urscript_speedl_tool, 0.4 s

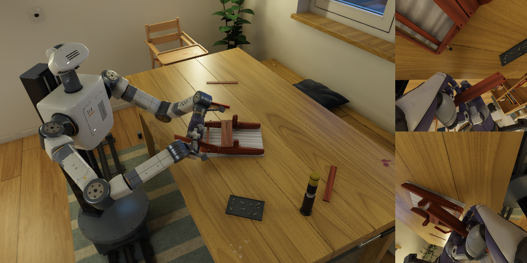R -55 876 1009, 37 1 93, -7 100 2, 20, tips 17 22 106, 17 71 107, 7 43 73, -10 40 65, -21 39 59. L -79 876 998, -28 0 -96, 8 -100 -3, 12, tips 16 -27 107, 17 -65 108, 6 -45 63, -10 -43 56, -22 -41 51. Base. Camera 1037, -4 63 78, 100 7 0

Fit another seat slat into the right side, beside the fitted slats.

speedl(in_tool([0.000, 0.000, 0.000, 0.00, 0.00, 0.00]), a=5) # right
rq_move(230) # right
set_thumb([0.001, 0.009, -0.001]) # right
set_index([0.001, -0.011, -0.002]) # right
set_middle([0.000, 0.000, -0.009]) # right
set_ring([0.000, 0.000, -0.007]) # right
set_little([0.002, 0.001, -0.006]) # right
speedl(in_tool([0.000, 0.000, 0.000, 0.00, 0.00, 0.00]), a=5) # left
rq_move(255) # left
set_thumb([0.000, 0.000, 0.000]) # left
set_index([0.000, 0.000, 0.000]) # left
set_middle([0.000, 0.000, 0.000]) # left
set_ring([0.000, 0.000, 0.000]) # left
set_little([0.000, 0.000, 0.000]) # left
set_base([0.000, 0.000, 0.000])
